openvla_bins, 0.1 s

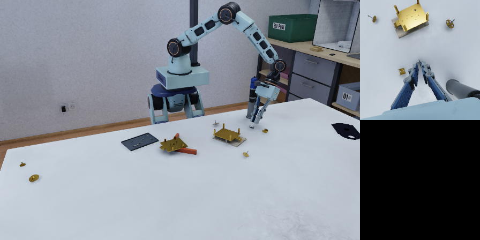R 381 -5 1441, -35 92 15, -64 -36 68, 13. Base. Camera 663, -1 -90 -43

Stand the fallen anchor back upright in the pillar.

131 129 131 114 120 144 23 128 128 128
